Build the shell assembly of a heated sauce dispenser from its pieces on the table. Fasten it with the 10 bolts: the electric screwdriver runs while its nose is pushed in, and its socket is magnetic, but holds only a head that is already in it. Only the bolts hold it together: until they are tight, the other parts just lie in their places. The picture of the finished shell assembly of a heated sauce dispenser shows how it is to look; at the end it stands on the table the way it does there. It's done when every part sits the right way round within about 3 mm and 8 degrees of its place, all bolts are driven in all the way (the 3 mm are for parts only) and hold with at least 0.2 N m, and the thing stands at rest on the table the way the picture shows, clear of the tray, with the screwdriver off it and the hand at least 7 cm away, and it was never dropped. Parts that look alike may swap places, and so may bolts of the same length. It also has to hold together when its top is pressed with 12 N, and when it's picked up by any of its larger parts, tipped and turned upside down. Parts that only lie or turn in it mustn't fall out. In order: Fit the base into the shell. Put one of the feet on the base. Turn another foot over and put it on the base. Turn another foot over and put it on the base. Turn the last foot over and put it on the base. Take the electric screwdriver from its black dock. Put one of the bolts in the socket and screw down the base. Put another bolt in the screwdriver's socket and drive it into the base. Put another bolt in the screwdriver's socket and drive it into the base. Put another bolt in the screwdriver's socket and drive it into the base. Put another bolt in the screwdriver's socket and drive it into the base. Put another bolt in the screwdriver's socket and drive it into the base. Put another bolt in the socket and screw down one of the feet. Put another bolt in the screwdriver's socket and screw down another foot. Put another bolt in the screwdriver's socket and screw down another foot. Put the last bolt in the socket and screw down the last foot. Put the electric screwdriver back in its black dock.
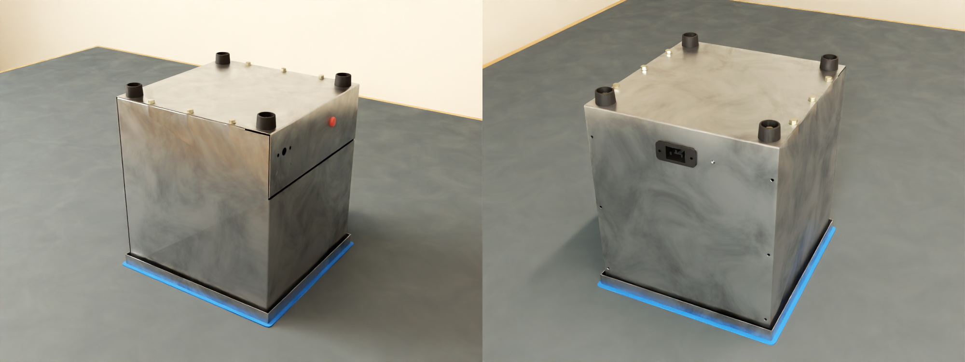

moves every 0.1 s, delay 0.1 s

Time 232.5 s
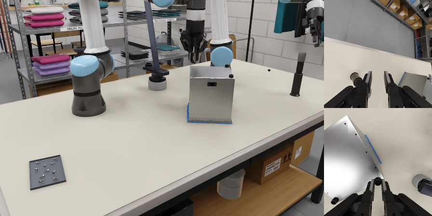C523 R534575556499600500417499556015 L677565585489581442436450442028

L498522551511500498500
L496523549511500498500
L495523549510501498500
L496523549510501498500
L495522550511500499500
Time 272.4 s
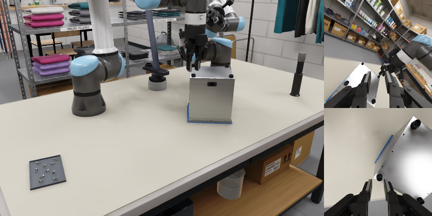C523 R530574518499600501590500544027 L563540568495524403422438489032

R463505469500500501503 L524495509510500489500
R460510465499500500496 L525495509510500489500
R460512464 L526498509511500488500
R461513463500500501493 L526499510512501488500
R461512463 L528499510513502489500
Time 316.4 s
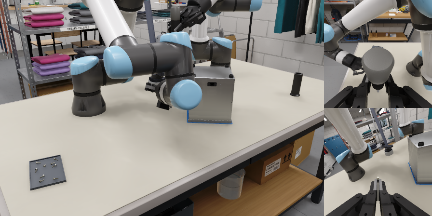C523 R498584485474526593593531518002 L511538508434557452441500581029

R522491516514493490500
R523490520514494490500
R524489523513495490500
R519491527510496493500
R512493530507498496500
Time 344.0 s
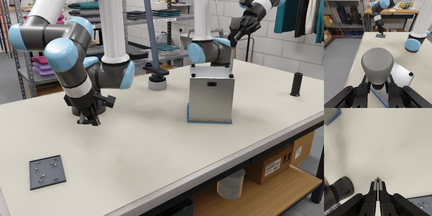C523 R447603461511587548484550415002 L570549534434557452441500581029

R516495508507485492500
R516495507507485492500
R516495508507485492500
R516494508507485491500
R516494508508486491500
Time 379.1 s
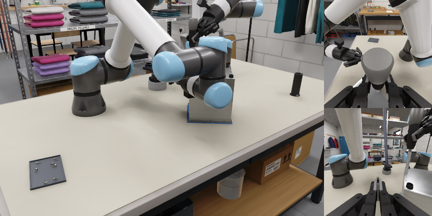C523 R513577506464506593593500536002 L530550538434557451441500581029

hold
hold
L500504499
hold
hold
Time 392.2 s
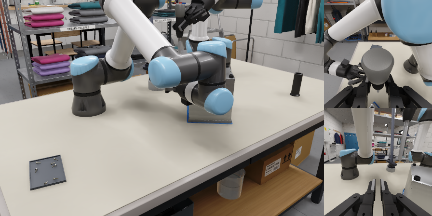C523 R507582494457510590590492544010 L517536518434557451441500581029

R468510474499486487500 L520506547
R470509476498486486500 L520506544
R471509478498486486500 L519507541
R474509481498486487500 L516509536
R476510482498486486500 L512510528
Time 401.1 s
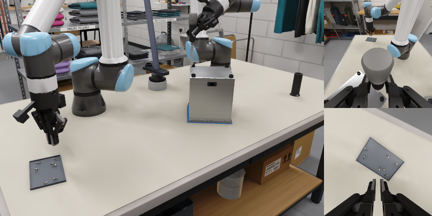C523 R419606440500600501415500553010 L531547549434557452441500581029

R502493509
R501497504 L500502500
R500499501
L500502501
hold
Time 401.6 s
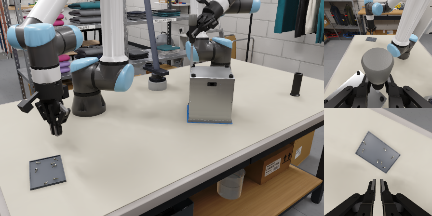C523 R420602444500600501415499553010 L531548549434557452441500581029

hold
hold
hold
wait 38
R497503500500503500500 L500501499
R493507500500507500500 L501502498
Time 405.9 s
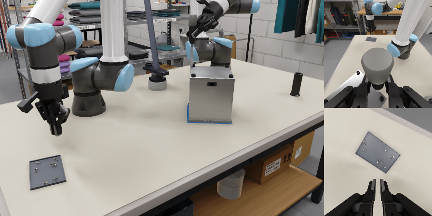C523 R420602444500600501415499553010 L531548549434557452441500581029

R490510499500511500500 L502502498
R489511499500514500500 L502501499
R489511499500516500500 L500501500
R489511498500517500500 L498501503
R490511498500518500500 L500501503
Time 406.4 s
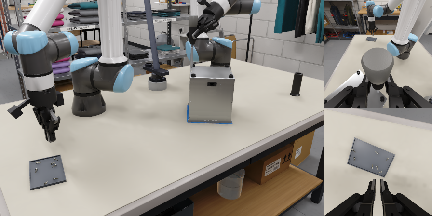C523 R415608443501600502430499572010 L531549549434557452441500581029

R490511499500518501500 L502501501
R490510499500517501500 L502501499
R490511500500517500500 L499502497
R491511500500517500500
R491511500500517500500 L500501500
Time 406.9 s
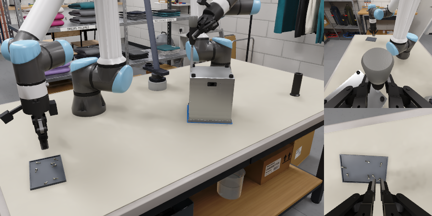C523 R409614443500600502458499591010 L531549549434557452441499581029

R490514500500515500500 L501502501
R490516499499511501500
R493516498499507501500 L501503500
R497515499
R499511500500500500500 L500504499
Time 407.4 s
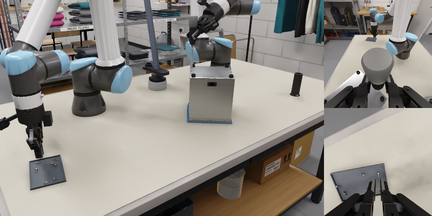C523 R405622442500600501478499598010 L531549549433556452441500581029

hold
hold
L500503500
hold
hold
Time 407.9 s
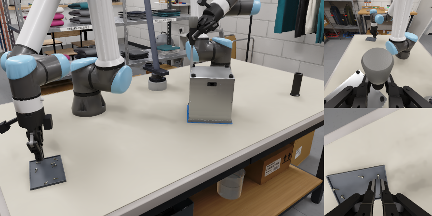C523 R404624443500600501478499597010 L531550549433557452441499581029

hold
hold
hold
hold
hold
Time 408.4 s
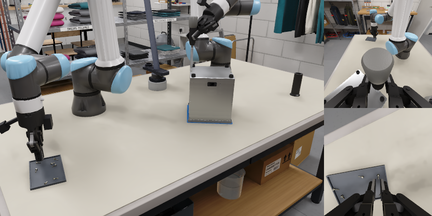C523 R404624442500600501478499597010 L531550549433557452441499581029

hold
hold
hold
hold
hold
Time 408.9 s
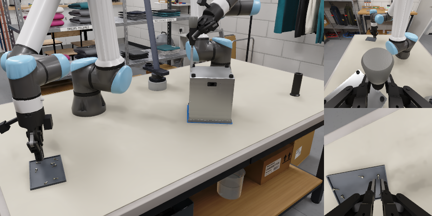C523 R404624442500600501478499597010 L531550549433557452441499581029

hold
hold
hold
hold
hold
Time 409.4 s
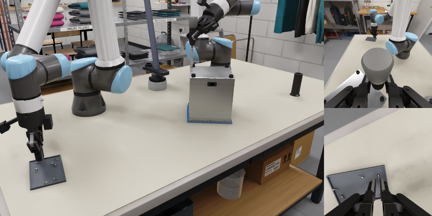C523 R404624442500600501478499597010 L531550549433557452441499581029

hold
hold
hold
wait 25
R500501500
R501503500
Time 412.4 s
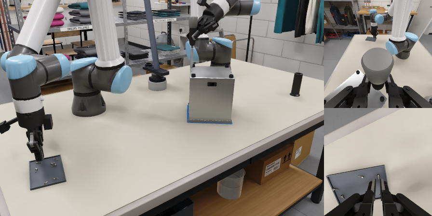C523 R404624442500600501478499597010 L531550549433557452441499581029

R502506501
R501506501
R501505501500500500503
R501503500
R500503500500500500495
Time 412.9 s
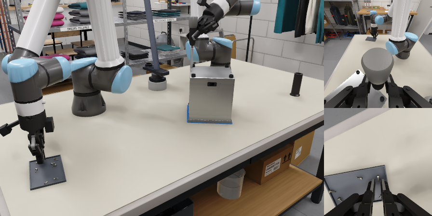C523 R405626443500600501478499597013 L531550549433557452441499581029

hold
R498501501
R498501500
R498501500
hold
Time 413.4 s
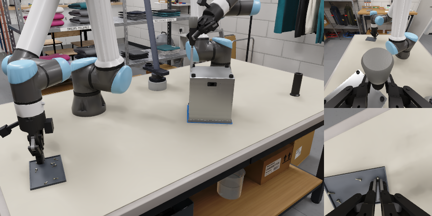C523 R404627443500600501478499597005 L531550549433557452441499581029

R499500500
R499501500
hold
hold
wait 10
R500500500500500500495
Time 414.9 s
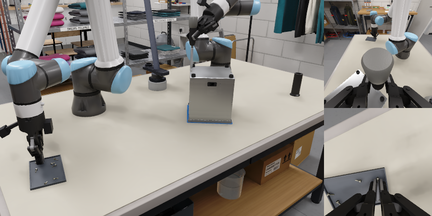C523 R404627443500600501478499597005 L531550549433557452441499581029

L499503500
L499504500
L499504501
hold
hold
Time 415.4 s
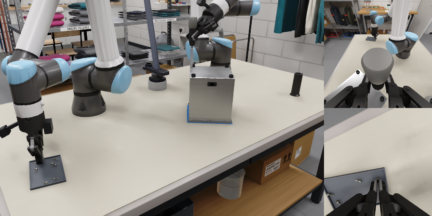C523 R404627443500600501478499597002 L531550549434557451441500581029

hold
L499503500
hold
L499503500
hold
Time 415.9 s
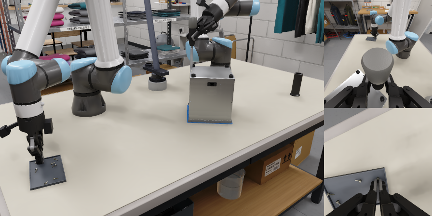C523 R404627443500600501478499597002 L531550549434557451441501581029

R500498499
R501496499
R502488501 L500503500
R504478503
R515471507502503504500 L500503500
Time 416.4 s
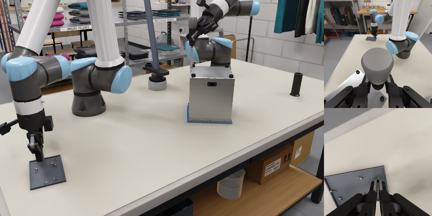C523 R405623443500600501478499597002 L531550549434557451441500581029

R528472514505507508500
R536476518506509511500 L500503500
R540481520507510513500
R541485521508511513500
R540487520508511513500
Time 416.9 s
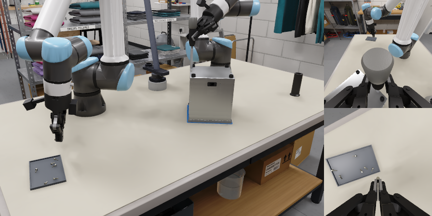C523 R421610451483598511493488599002 L531551549434557451441500581029

R537488519509511513500
R535489518509511514500
R534490517508511514500
R533490516508511514500
R532490515508512514500
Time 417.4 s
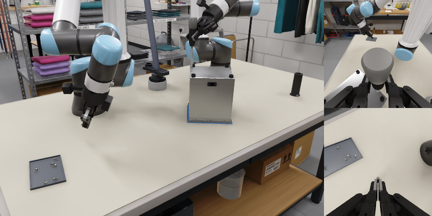C523 R441604461462588529517476596002 L531551549434557451441500581029

R531490515509512513500
R530489514509512513500
R529489514508512514500
R529489515508512514500
R529489516509511514500
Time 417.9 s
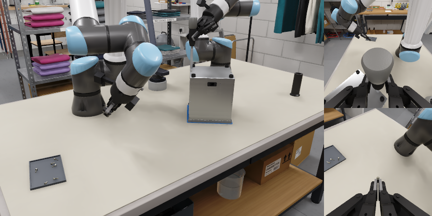C523 R457597468450572548543472586002 L531551549434557451441500581029

R530489516509512514500
R532490515509512514500
R532490515509512514500
R532490516509512514500
R532489516508512514500
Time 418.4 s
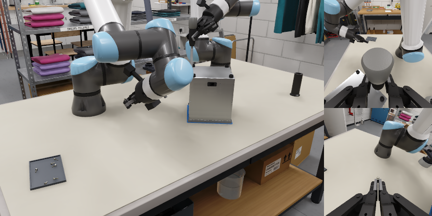C523 R473591477446550567565475571002 L531551549434557451441500581029

R534488516508512514500
R535487517509512515500
R536487517509512514500
R538488518508512514500
R541488520508512514500
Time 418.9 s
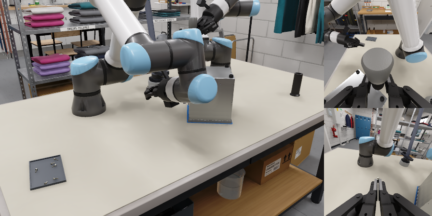C523 R492584485451527583583486554002 L531551549434557451441500581029

R544488524508512514500
R544489526508511513500
R534491527506509509500
R521494527504506506500
R508497524
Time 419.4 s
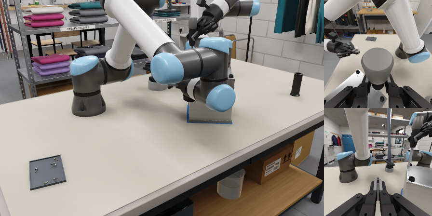C523 R513578498462508592592499538002 L531551549434557451441500581029

R499500520501502501500
R496501511
hold
hold
hold
hold
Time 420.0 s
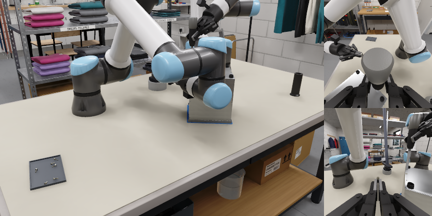C523 R513577505464506593593500536002 L531551549434557451441500581029

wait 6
L500500500
L500492499
L498484496
L492477485
L487477473
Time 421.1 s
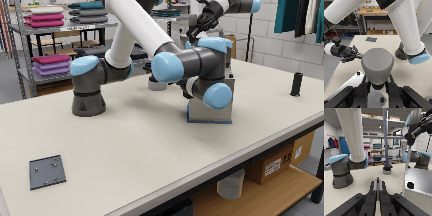C523 R513577505464506593593500536002 L530546548434557452441500581029

L483482464
L481487460
L480492459
L480493458
L483493458
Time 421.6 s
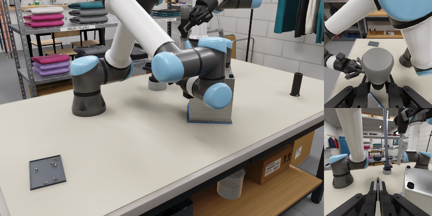C523 R513577505464506593593500536002 L520539527434558453441500581029

L486493459
L487496465
L488499472
L492504482
L496507491
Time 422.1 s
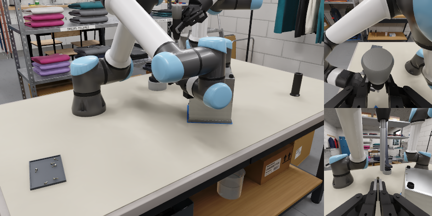C523 R513577505464506593593500536002 L512537509434558452441500581029

L499506497
R500499500 L500504499
L500502500
L500502500
L500502500
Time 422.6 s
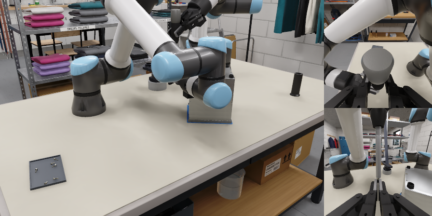C523 R513577505464506593593500536002 L511540507434557452441500581029

L500503499
hold
L500502500
hold
hold
hold
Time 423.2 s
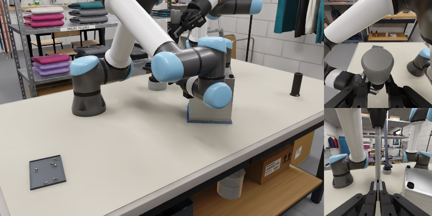C523 R513578505464506593593500536002 L511540507434557451441500581029

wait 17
L500503501
L500504501
L500505500
L500505500
L500505500
hold
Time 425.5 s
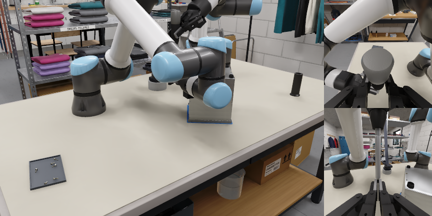C523 R513578505464506593593500536002 L511541507434557451441501581029

hold
L500502500
L500500500
L501499499
hold
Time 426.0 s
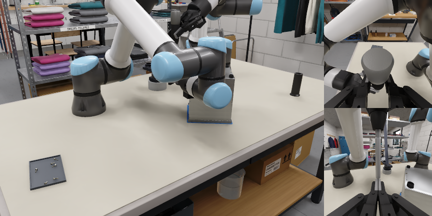C523 R513578505464506593593500536000 L511541508433557452441499581029

hold
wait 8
R499499501500500500514
R499500501500500500504
L500500500
L500499500
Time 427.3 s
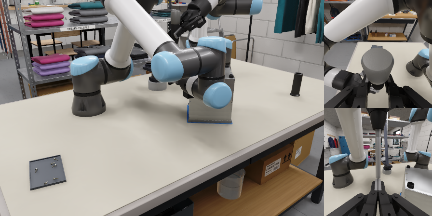C523 R513578505464506593593500536000 L511541508433557452441499581029

hold
R500500500
hold
R500502494 L502494501
R499505484499501500500 L505487502
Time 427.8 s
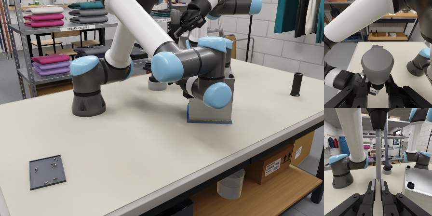C523 R513577505464506593593500536010 L511541508434557452441500581029

R490510475495503501500 L517486505
R476514471491505502500 L532490509
R467517470488508503500 L542496512
R464517471485509503500 L545500513
R464514475484509503500 L545503512
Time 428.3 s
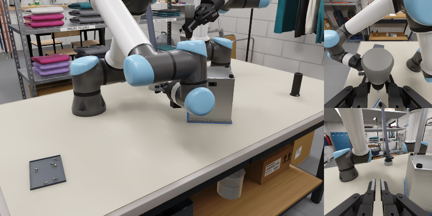C523 R502584491473518595596508526010 L526536512434557451441500581029

R464511477484509503500 L545504511
R465510478483509503500 L545505512
R469511481483508503500 L544504512
R470512482483508504500 L544503512
R471511482484509504500 L543506511
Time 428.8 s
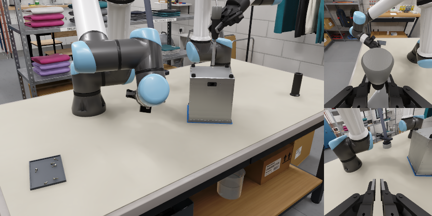C523 R483591480487543589598519505010 L550538518434557451441500581029

R470510481483509503500 L540506510
R471510481483509503500 L534508508
R471511480483509504500 L524509506
R472512479483509504500 L513511503
R474511481484508503500 L505509501
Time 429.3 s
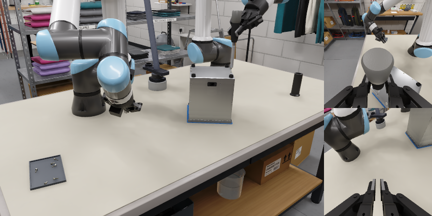C523 R467597470498567574595525481010 L568543522434557451441500581029

R473510483484508503500
R473510483483509504500
R474510481483509504500
R472511480483509504500
R470512480483509504500
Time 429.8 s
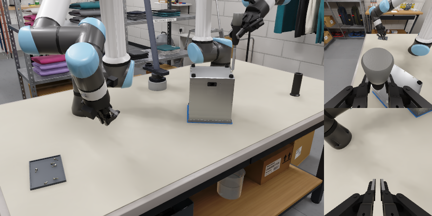C523 R452603460503585552588522458010 L568544522434557452441500581029

R468512480483509504500
R467512480484509504500
R467513480484509503500
R466513478484509504500
R463515474484509504500
